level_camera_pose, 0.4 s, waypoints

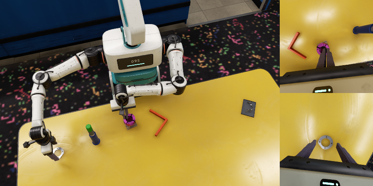R -557 1341 483, 0 100 0, -28 0 96, 90. L -145 1253 652, 0 100 -2, -98 -1 -18, 4. Base. Camera 1379, -4 84 54, 100 5 0
R361835371500600500472500596090 L464813413500600498402499482004 B500500500

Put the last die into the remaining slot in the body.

R361836371500600500471500596090 L465816411500600499404500528000
